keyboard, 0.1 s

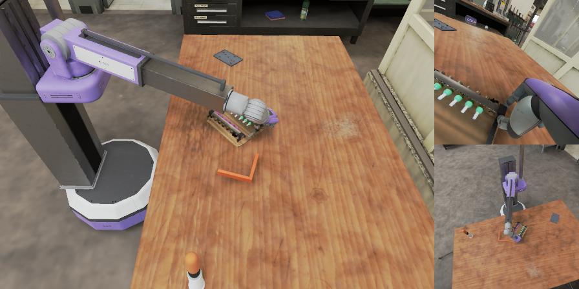R 183 853 858, -12 98 19, 77 -3 63, 0, tips 15 32 122, 16 63 122, 7 32 70, -8 29 64, -17 31 56. Base. Camera 1655, 0 75 66, 100 0 0

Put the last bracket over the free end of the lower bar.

> f3
